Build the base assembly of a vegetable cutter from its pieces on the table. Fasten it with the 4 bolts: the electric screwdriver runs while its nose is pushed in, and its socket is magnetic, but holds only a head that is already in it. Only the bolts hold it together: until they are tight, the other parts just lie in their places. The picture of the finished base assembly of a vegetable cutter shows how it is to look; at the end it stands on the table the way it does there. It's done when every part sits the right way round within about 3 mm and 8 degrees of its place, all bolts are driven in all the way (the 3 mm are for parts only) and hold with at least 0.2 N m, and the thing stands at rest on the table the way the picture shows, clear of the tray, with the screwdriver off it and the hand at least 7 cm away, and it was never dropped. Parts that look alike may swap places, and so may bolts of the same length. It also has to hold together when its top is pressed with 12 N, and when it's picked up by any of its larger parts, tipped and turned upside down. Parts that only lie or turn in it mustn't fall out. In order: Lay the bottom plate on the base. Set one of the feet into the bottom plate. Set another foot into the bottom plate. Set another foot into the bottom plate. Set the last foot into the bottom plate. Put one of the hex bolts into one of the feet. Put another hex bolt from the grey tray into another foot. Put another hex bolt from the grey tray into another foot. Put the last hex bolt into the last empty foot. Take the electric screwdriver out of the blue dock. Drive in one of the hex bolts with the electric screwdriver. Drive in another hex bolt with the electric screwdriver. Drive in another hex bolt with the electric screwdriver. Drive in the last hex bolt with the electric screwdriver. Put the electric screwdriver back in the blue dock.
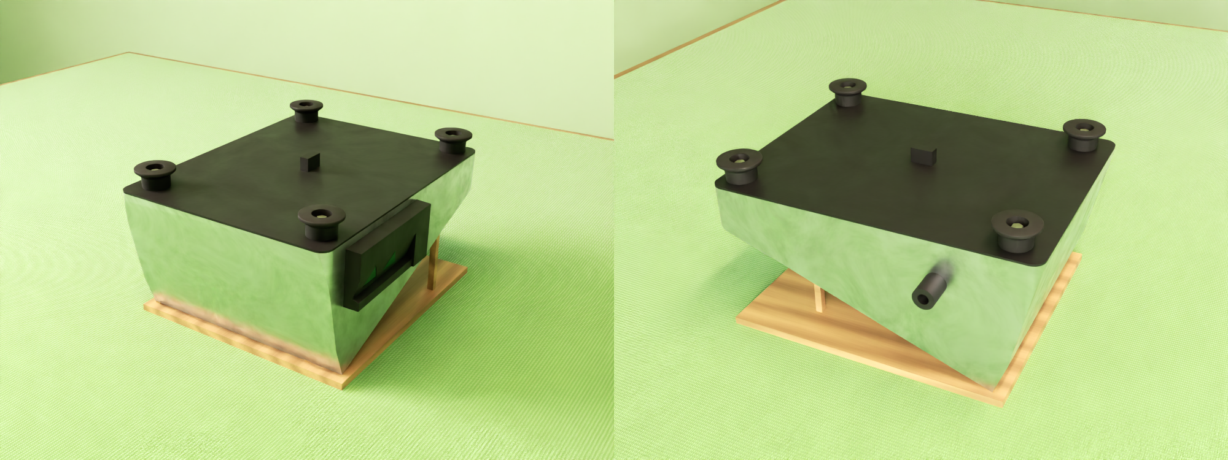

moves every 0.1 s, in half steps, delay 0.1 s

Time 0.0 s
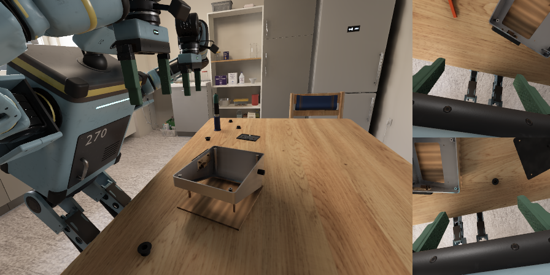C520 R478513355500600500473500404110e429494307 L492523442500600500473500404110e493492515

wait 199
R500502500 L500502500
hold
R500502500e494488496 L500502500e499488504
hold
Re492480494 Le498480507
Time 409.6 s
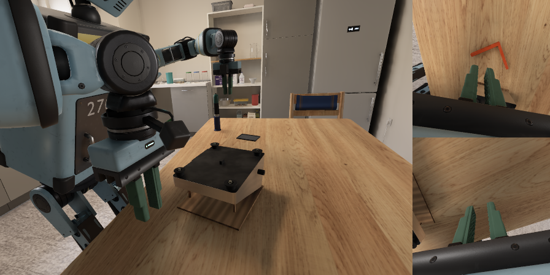C520 R479552317500600501457500410020e416492272 L526532480500600500590500456012e480480542

hold
hold
hold
hold
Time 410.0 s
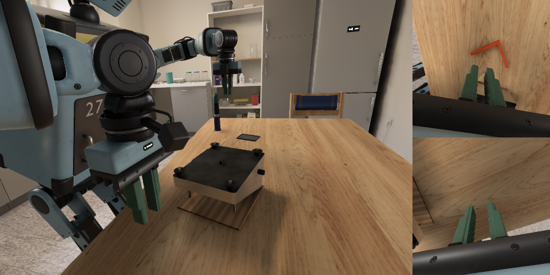C520 R479552316500600500457500410020e416492271 L526532479500600500590500457012e480480541

hold
hold
hold
hold
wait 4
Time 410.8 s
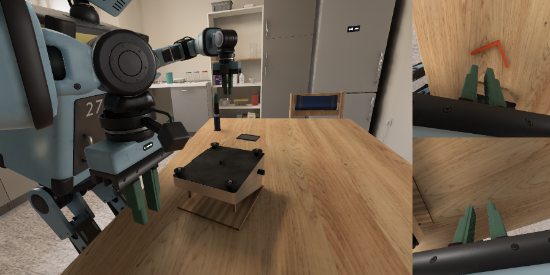C520 R479552316500600500457500410020e416492271 L526532479500600500590500456012e480480541

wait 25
L500500500500500500540
L499500509500502500540
L498500520500506500540
L497500539500510500530
L494500561500514500500
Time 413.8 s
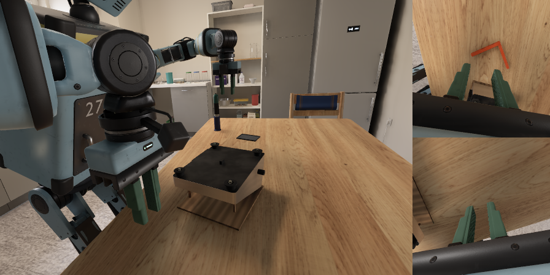C520 R479552316500600500457500410020e416492271 L526532482500600500589500454050e477482543

L492500581500520500500
L490502594500524500500
L489502601500524500500
L489502603500526500500
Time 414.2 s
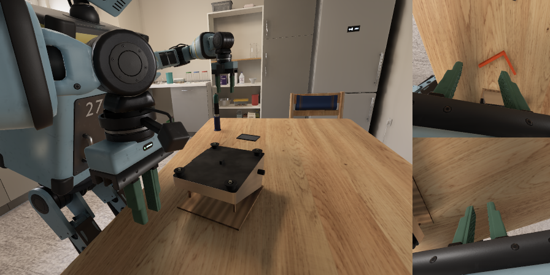C520 R479552316500600500457500410020e416492271 L524532500500600499581499441058e464491551

L489502603503526501500
L490502605503526501500
L492504604502526499500
L489504603500526500500
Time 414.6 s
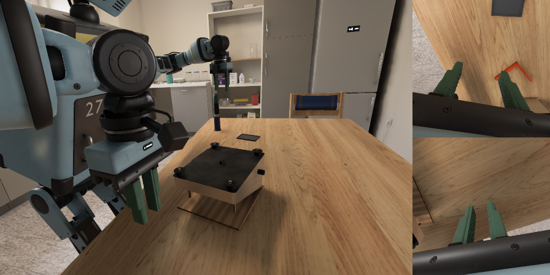C520 R479552316500600500457500410020e416492271 L522532522500600499568499426058e453499554

L489504601500526500500
L489506603502526499500
L489510603502526499500
L490510601502526499500
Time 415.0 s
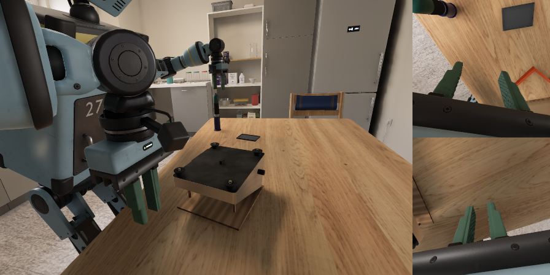C520 R479552316500600500457500410020e416492271 L519533545501600499552499415058e446503556

L492514600503526501500
L492518600503526501500
L493522589502524499500
L494524574502522499500e498506501
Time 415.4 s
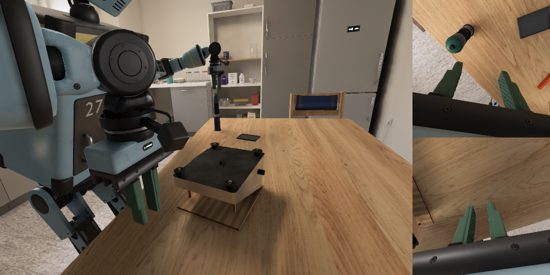C520 R479552316500600500457500410020e416492271 L517537566500600499535499406058e443503556

Re500500500 L496522554502516499500
L499516534502510499500e502504499
Re499490503 L501506516501506497500
L500510506e502506499
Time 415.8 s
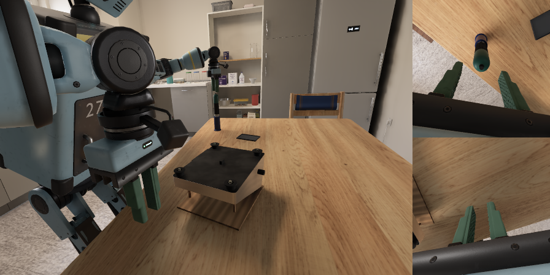C520 R479552316500600500457500410020e416493271 L516541576500600500525500403058e443503556

L503498501500500500500
hold
hold
hold
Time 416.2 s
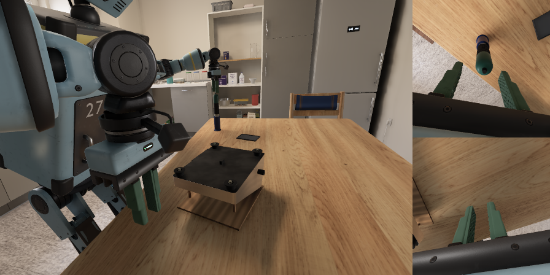C520 R479552316500600500457500410020e416493271 L516541577500600500525500403058e444503556

hold
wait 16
L499508498
L499518496
L499534496
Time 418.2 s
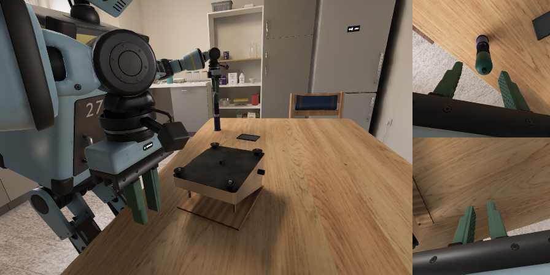C520 R479552316500600500457500410020e416493271 L516542577500600500525500403058e443503556

L501544496
L502550495
L501552496
L499548498e496510499
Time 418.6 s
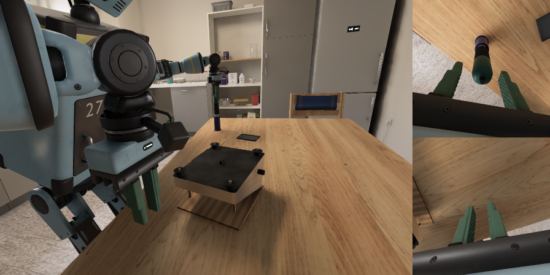C520 R479552316500600500457500410020e416493271 L516550576500600500525500403058e442504556

Re500494500 L499540498
L500532500
L500528500
L500522500
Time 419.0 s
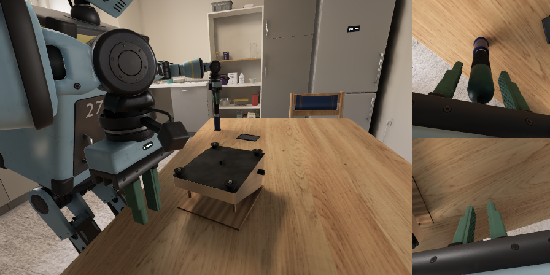C520 R479552316500600500457500410020e416492271 L516560575500600500525500403058e442505556

L502512499
L500506500
hold
hold
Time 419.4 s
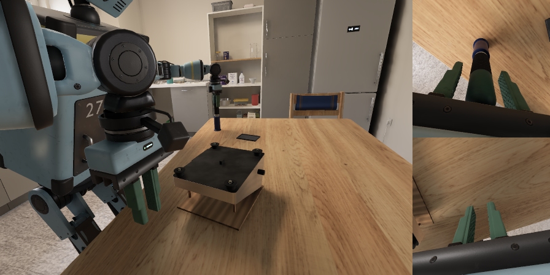C520 R479552316500600500457500410020e416492271 L517563575500600500525500403058e442505556

L500500500500500500460
L500500500500500500460
L500500500500500500460
L500500500500500500460
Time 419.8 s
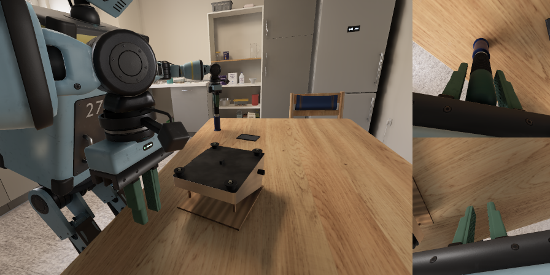C520 R479552316500600500457500410020e416492271 L516563575500600500525500403036e442505556

L500500500500500500490
L500500500500500500490
L500500500500500500490
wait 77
L500492500
L500482500
L500462500
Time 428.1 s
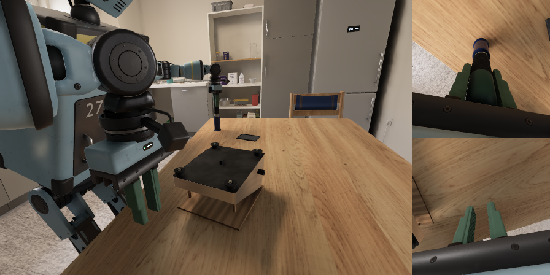C520 R479552316500600500457500410020e416492271 L516562576500600500525500403032e442505556

L499442498
L501426496e504500499
L499418492500502500500
L499420479500504500500
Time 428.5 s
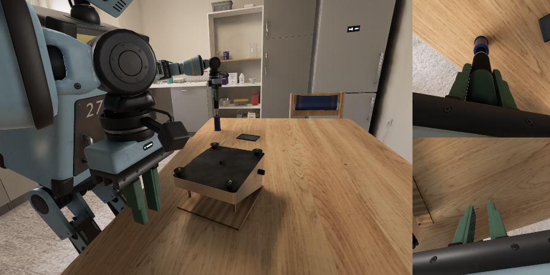C520 R479552316500600500457500410020e416492271 L516552575500600500525500403032e442505556

L498428463500508500500
L496440440498512501500
L495450419496514501500e496482501
Re500502500 L498462408500516500500
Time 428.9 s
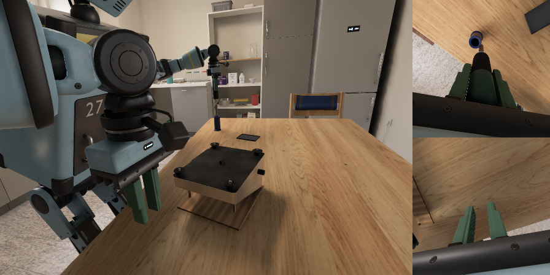C520 R479552316500600500457500410020e416492271 L516536568500600500519500402032e442503556

L497470399500516500500e499476503
Re501512497 L494480396499518503500
L497470393497518499500e511478501
Re501516497 L495488394499518503500
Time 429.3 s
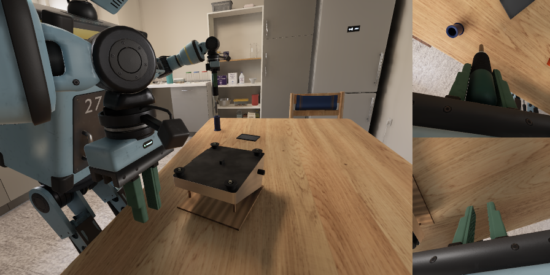C520 R479552316500600500457500410020e417492271 L515530544500600501506501400032e444500556

L499476392497518499500e525478498
Re502512499 L495492394499518503500
L497478393499516498500
L495490394500518500500
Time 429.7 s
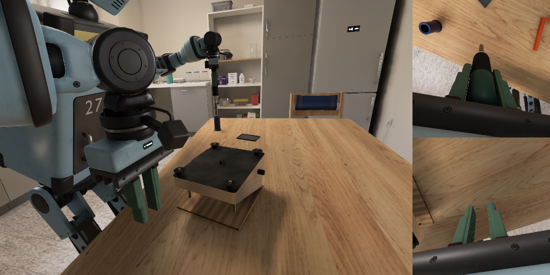C520 R479551316500600500457500410020e416492271 L514526522500600500493500400032e451497555

L497486393497518499500
L497488393498518501500
L496488391498518501500
L497490393498518501500
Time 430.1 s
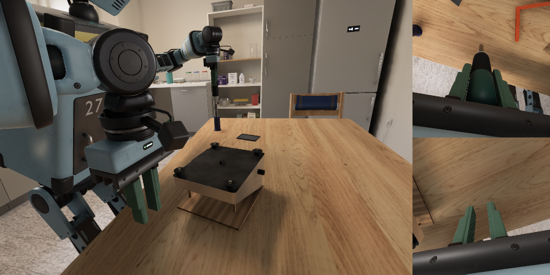C520 R479552316500600500457500410020e416492271 L513523500500600500480500402032e463491551

L497490393498516501500
L495490394500516500500
L495490394500518500500
L495492394498518501500
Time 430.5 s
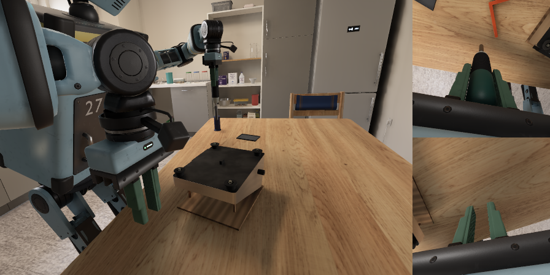C520 R479552316500600500457500410020e416492271 L512521477500600500468500405032e480484542

L496492391498518501500
L495494394500516500500e571466425
L495498394500516500500
L495502394497518499500e560472416
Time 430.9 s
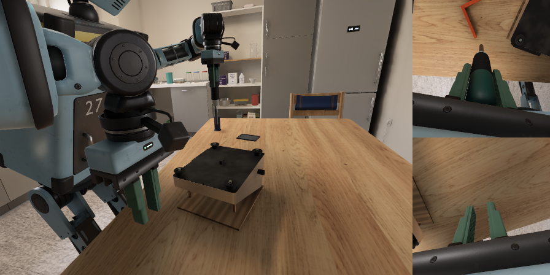C520 R479551316500600500457500410020e416491271 L511520454500600500456500410032e496478526

L494508398498518501500
L496506408500516500500
L497508423499512498500
L497512444499510498500
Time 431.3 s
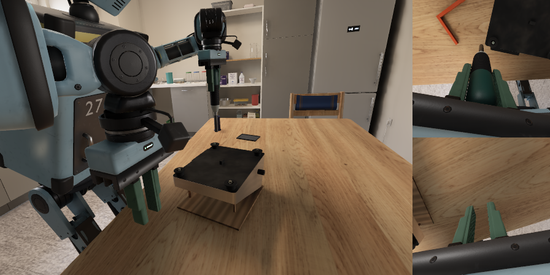C520 R479551316500600500457500410020e416492271 L510522433500600500445500417032e506475508

L498510465498508501500e512496468
L498504482
hold
hold
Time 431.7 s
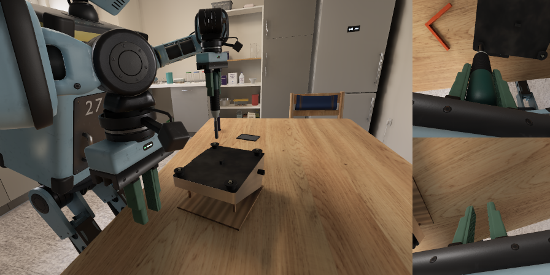C520 R479552316500600500457500410020e416492271 L510524426500600499441499419032e508475504

L501498502
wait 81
L499500503
L495504504
L493506505
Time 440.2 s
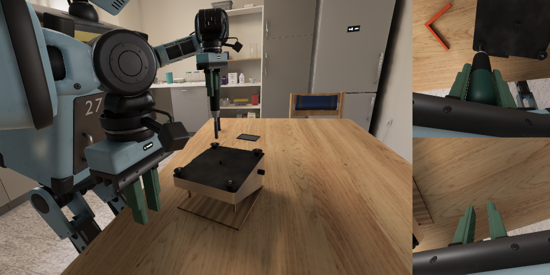C520 R479552316500600500457500410020e416492271 L510524427500600499441499419032e508475504

L495506504
L496506506
L496508506
L495508504
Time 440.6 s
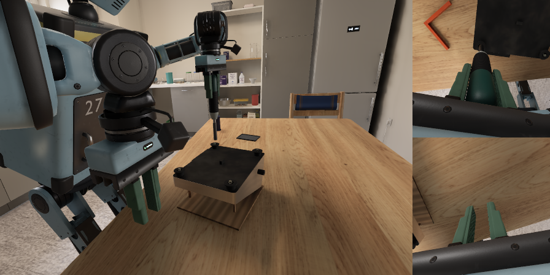C520 R479552316500600500457500410020e416492271 L509526428500600499441499419032e507476505

L495506504
L497504503
L498502501
L500502500
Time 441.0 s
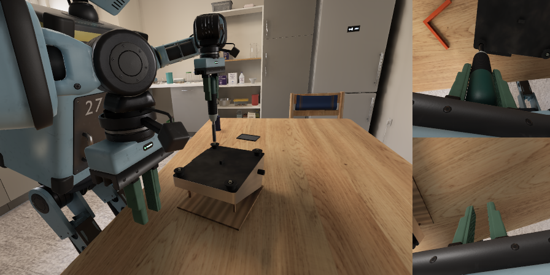C520 R479552316500600500457500410020e416492271 L508528429500600499441499419032e507477506

L500502500
hold
L500500500
hold
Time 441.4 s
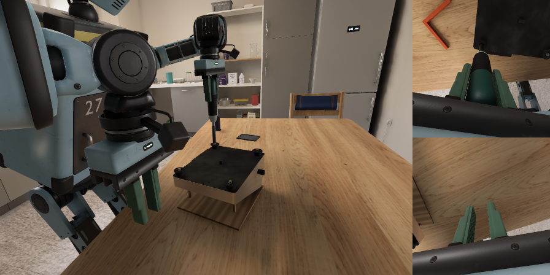C520 R479552316500600500457500410020e416492271 L508528429500600499441499419032e507477506

L500500500
L500500500
L500500500
L500500500
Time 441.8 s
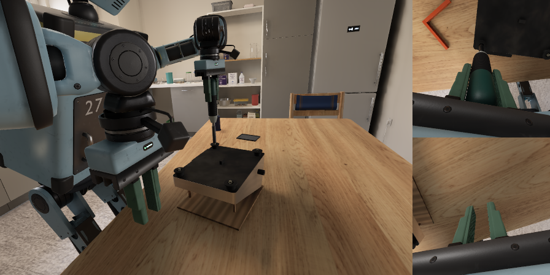C520 R479552316500600500457500410020e416492271 L508529429500600499441499419032e507477506

L499500498
L499502498
hold
L501502502
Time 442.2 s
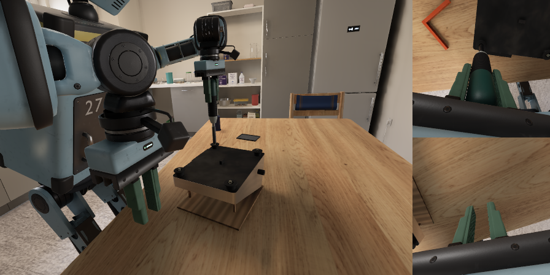C520 R479552316500600500457500410020e416492271 L508529428500600499441499419032e507478506

hold
L500504500
L500506500502500499500
hold
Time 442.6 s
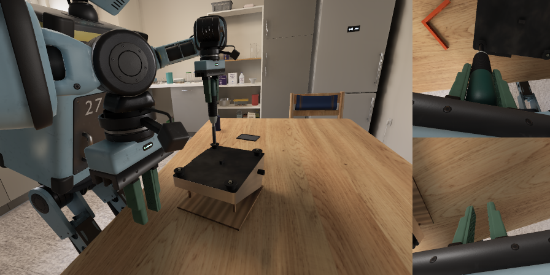C520 R479552316500600500457500410020e416492271 L508529428500600499441499419032e507478506

L500504500
L500506500
hold
L503506501
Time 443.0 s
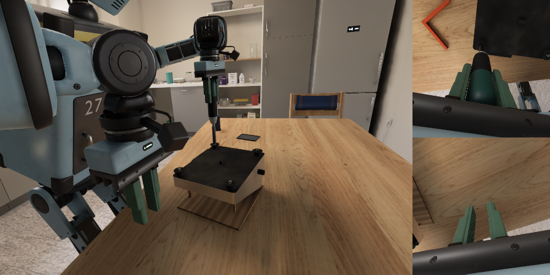C520 R479552316500600500457500410020e416492271 L508530428500600499441499419032e508478506

hold
L501504502
L499504503
L499504503
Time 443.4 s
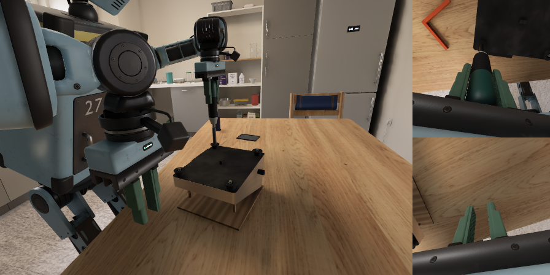C520 R479552316500600500457500410020e416492271 L508530429500600499441499419032e508478506

L499506503
L498506501
hold
L497506499
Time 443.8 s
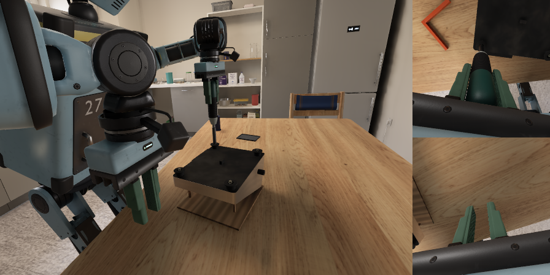C520 R479552316500600500457500410020e416492271 L508530429500600499442499419032e507478506

hold
L500506500
hold
L501506502
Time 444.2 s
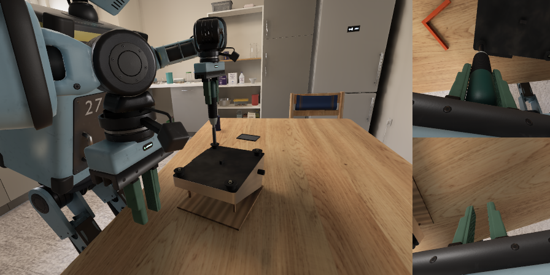C520 R479552316500600500457500410020e416492271 L508531428500600500442500419032e508478506

hold
L500508500
hold
hold
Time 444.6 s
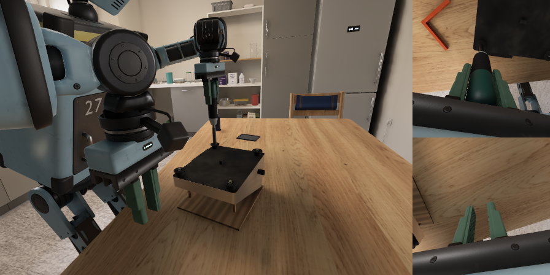C520 R479552316500600500457500410020e416492271 L508531428500600500442500419032e508479506

L498506501
hold
L500506500
hold
